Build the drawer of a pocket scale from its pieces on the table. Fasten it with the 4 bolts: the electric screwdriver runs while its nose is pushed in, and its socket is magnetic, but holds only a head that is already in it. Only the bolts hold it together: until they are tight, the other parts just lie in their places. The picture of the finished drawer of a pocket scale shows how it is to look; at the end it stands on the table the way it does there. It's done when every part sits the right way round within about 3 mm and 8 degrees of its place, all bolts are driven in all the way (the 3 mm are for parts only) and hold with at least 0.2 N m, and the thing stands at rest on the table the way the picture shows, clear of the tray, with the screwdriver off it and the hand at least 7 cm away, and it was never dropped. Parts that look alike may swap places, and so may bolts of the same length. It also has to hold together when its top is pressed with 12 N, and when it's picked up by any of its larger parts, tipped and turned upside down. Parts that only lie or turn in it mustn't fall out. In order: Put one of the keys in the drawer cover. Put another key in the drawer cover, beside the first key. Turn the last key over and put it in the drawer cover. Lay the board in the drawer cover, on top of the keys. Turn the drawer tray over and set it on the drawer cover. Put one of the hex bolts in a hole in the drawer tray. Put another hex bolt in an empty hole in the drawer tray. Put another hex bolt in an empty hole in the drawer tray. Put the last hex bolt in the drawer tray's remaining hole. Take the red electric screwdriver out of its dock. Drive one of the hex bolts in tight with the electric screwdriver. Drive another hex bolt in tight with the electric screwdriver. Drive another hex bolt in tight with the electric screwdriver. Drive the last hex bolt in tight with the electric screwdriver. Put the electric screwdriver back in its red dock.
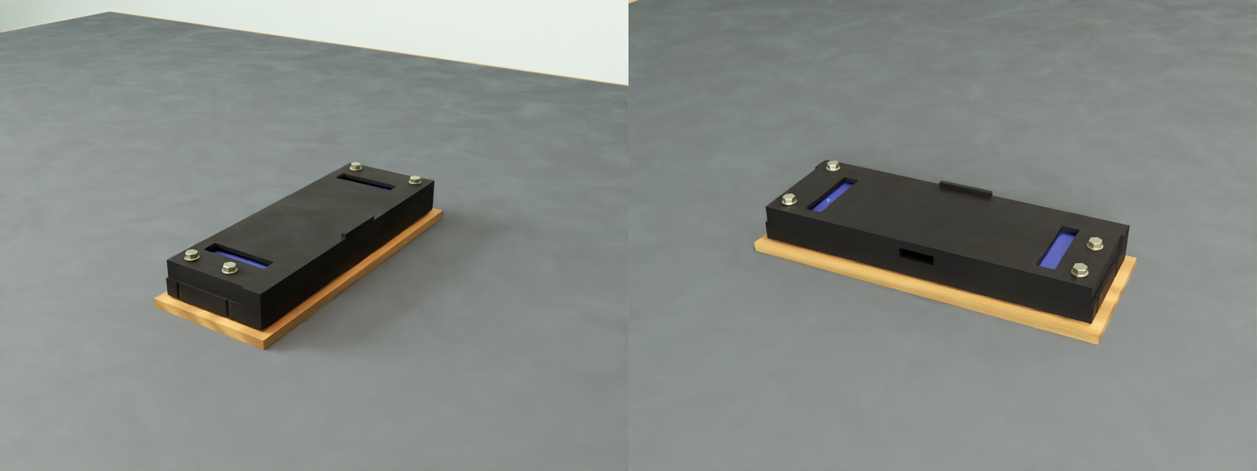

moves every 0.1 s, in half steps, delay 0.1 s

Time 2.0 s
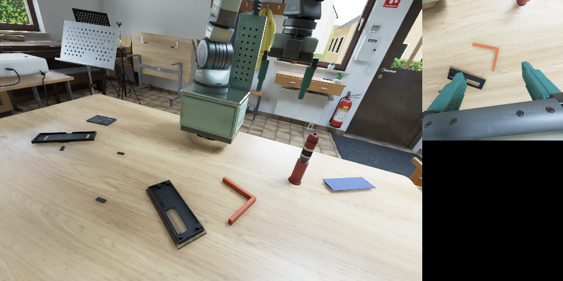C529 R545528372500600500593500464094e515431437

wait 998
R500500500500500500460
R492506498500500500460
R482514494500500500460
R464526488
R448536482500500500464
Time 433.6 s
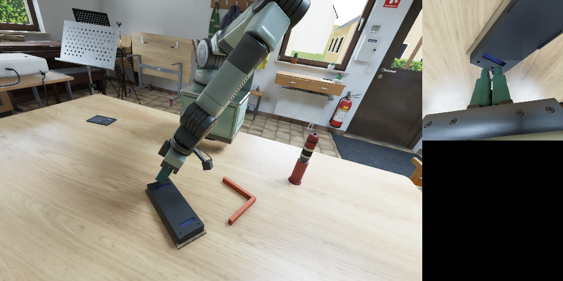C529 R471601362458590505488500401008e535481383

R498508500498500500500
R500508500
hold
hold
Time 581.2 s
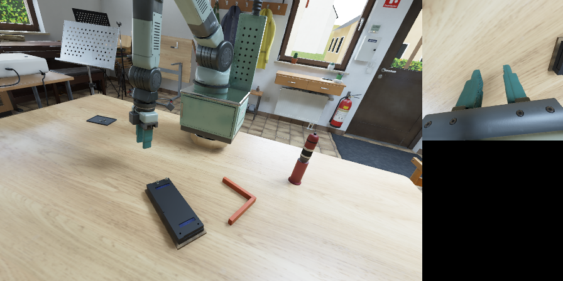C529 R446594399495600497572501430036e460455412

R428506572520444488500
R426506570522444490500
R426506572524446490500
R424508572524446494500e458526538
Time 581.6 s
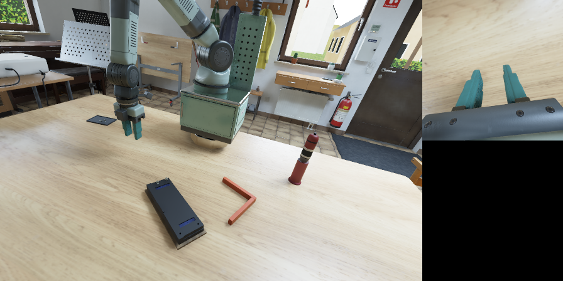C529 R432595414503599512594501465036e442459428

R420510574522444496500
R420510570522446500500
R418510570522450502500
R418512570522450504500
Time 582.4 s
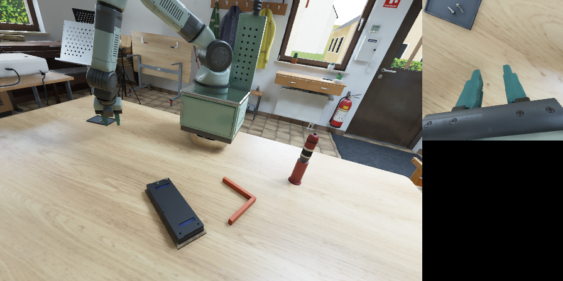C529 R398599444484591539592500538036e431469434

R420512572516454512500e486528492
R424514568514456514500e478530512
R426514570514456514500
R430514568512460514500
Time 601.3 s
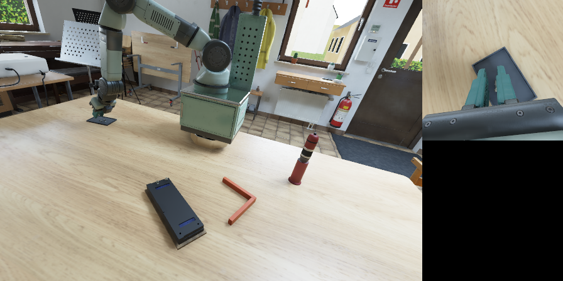C529 R368606473446577534554500584011e420482450

R500520500500502502500
R500518500
R500514500
R500508500
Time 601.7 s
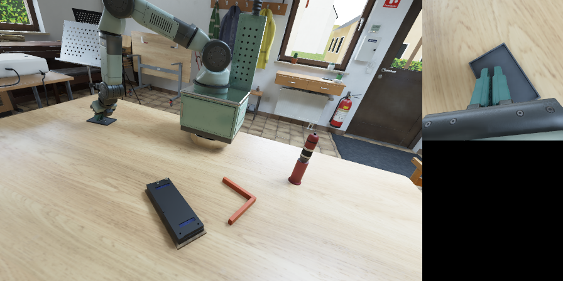C529 R368610473446576535554500584009e419485450

R500504500
hold
R500500500500500500492
hold
hold
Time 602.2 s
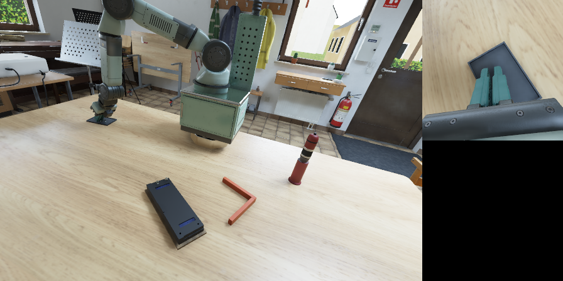C529 R368611473446576535554500584009e418486450

hold
hold
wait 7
R500498500
R500494500
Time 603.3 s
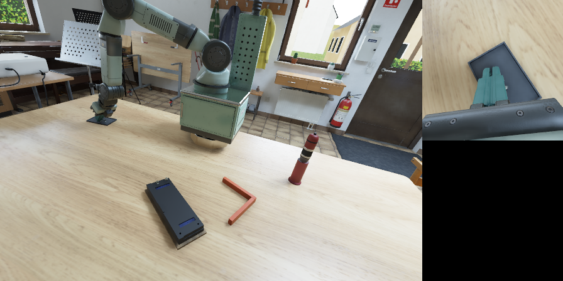C529 R368610473446576535554500584003e418486450

R500488500
R498480500
R494476504
R488478508
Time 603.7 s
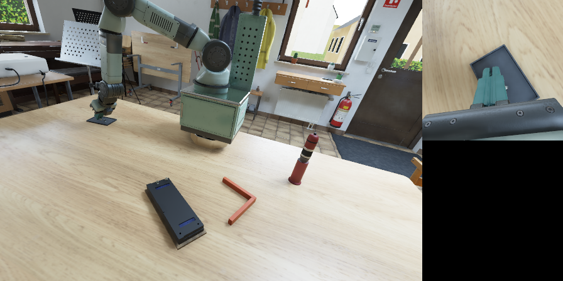C529 R367607473446576535554501584003e419484450

R484486512500498500500
R480496514
R484508514
R488516510
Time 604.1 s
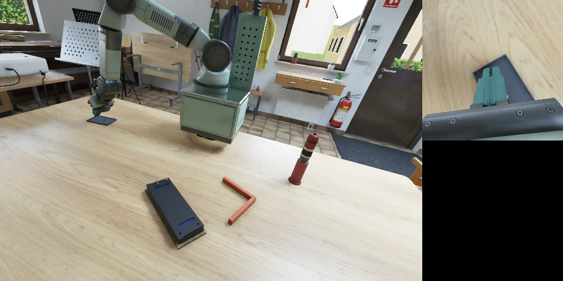C529 R364605475445577534554500584003e420482451

R492520504
R498522500
R500518500
R500512500
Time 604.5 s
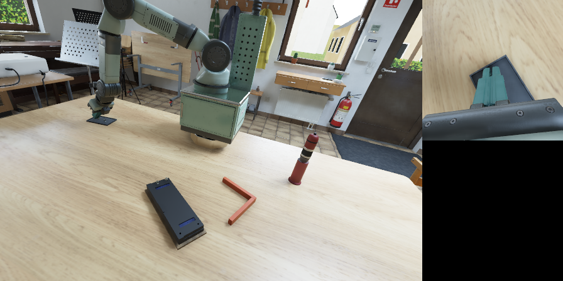C529 R363609476445577534554500584003e418486452

hold
hold
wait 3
R500500500500498498514
R500500500500498498507
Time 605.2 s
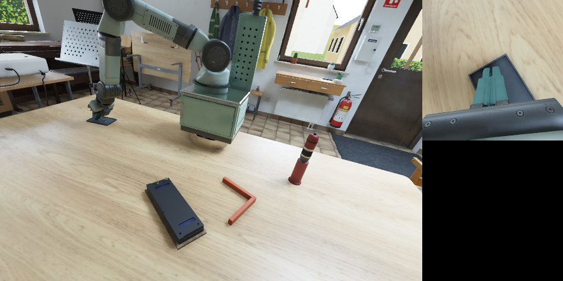C529 R363610476445576534554500584003e418487453

R500500502500500500500
R500500500
hold
hold
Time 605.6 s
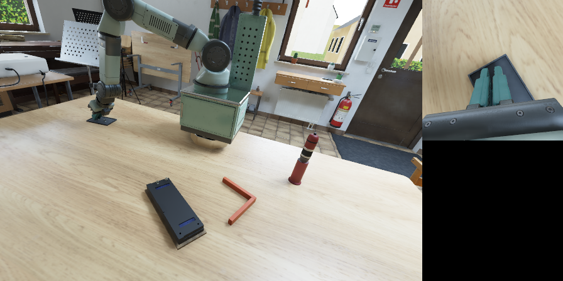C529 R363610476446577534553500585010e418487453

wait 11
R500496500
R500488500
R500478502
R500470502502500500500
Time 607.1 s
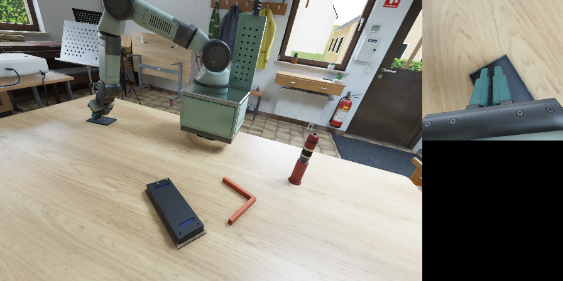C529 R363609476446577534553500585010e418486453

R502464500504500504500
R506466496504500508525
R508478494508500516500
R510492492514500520500
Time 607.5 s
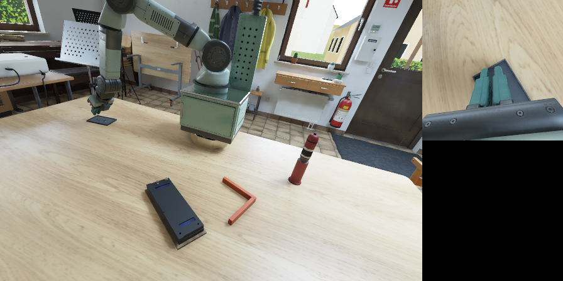C529 R363603476443574535553500585010e420481452

R512506492516500522500
R512512492514500524500
R508512494510500518500
R508512494508500512500
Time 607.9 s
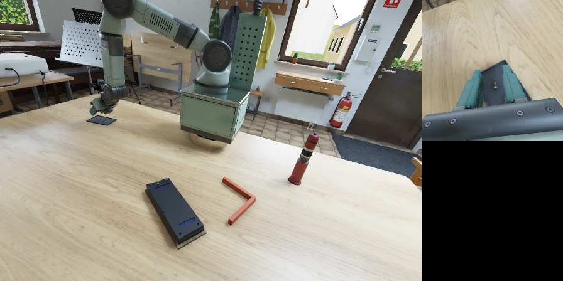C529 R366603475433561542553500585035e419487447

R504506498504500506500
hold
hold
hold
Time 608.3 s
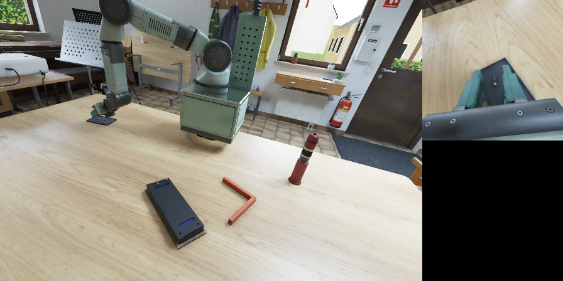C529 R367604474430556544553500585035e418491445

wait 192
R500502500500500500480
R500506500
R500510498500502500500
R502516498
R502520500
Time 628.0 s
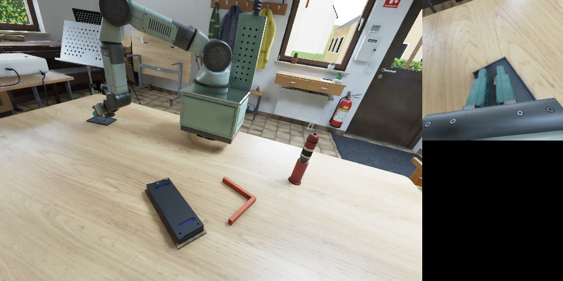C529 R367605474430556544553500585015e417492444

R500520500
R498516500
R500512500
R502508500
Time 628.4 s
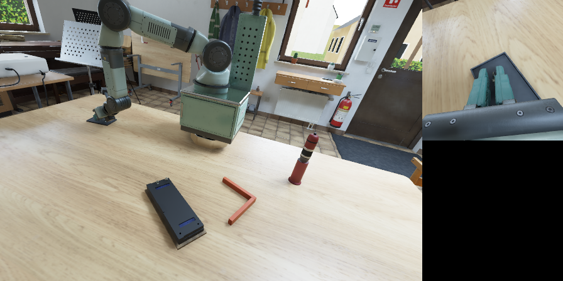C529 R367609474430556545554500584015e416495444

hold
hold
R500502500500500500486
hold
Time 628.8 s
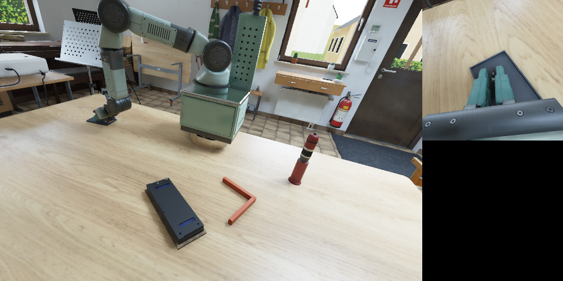C529 R367610474430556545554500584015e416496444

hold
hold
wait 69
R500496500
R500490500
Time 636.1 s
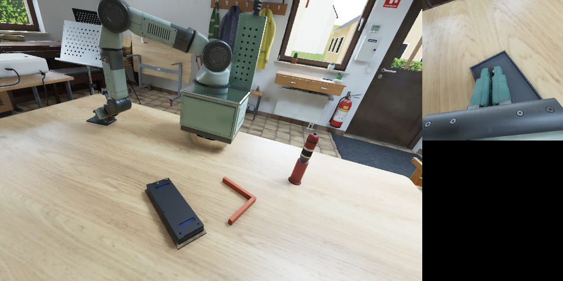C529 R367610474430556545554500584008e416496444

R500474500
R504464498500502500500
R510460488498506496500
R520462476496514494500
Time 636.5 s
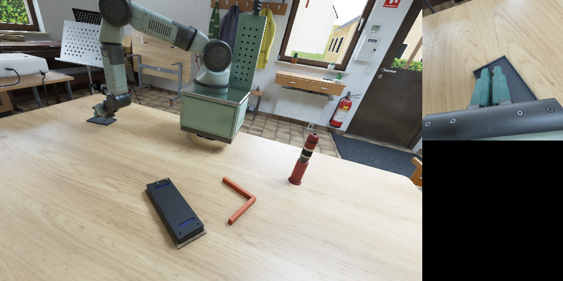C529 R367604473431556545554500584008e418492444

R534470458492524492500e524454472
R552480440490532488500
R564488430486536484500
R570492422484540484500
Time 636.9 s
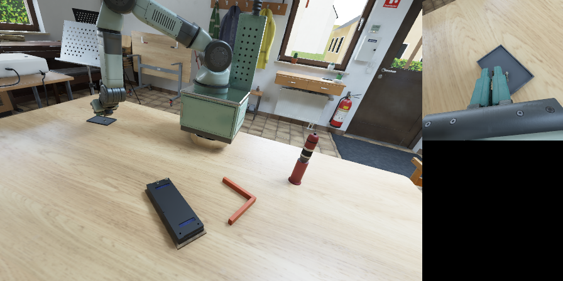C529 R376599464443563553568501573008e422482438

R572492418484544486500e522472474
R572494414482544486500
R570494414480542488500
R570496414480542488500
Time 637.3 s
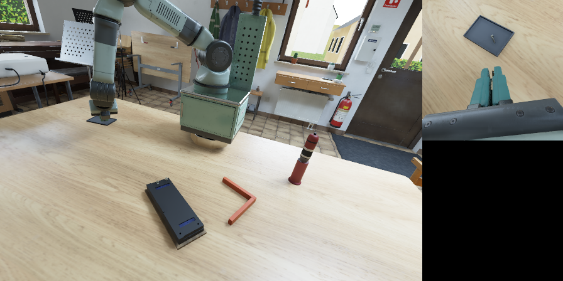C529 R390597446467575557587501549008e428476432

R570496414480542490500
R572496416478542492500e504494500
R574496414478542494500
R576498414478544494500
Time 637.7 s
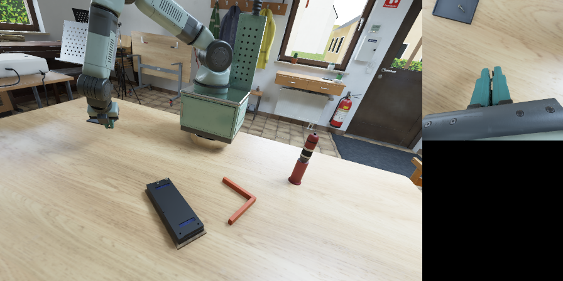C529 R405596429487585552598501522008e430474430

R574498412478542496500
R572498410478544500500e508494490
R568496410478542502500
R569496408478542502500
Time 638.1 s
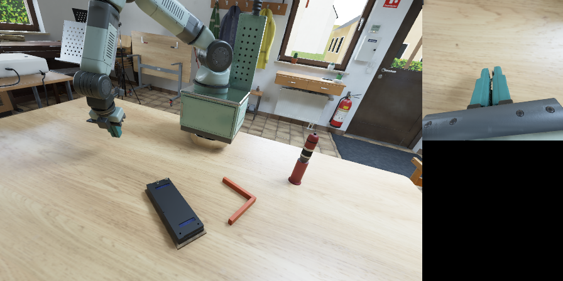C529 R419595410502592540600501492008e432472428

R569496408476542504500
R568500414478542504500
R570500414478542506500
R568500418480542508500e534486464
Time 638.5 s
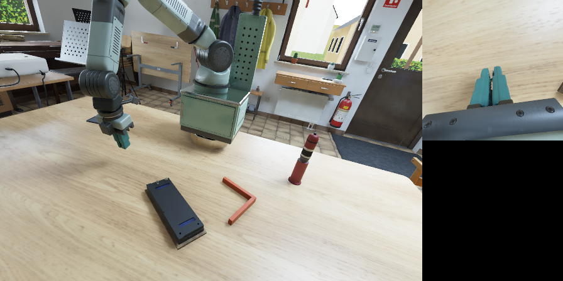C529 R434595392509597523593501462008e436470423

R570498416480542512500
R568498418482542512500
R566498418482540512500
R566500416482540514500
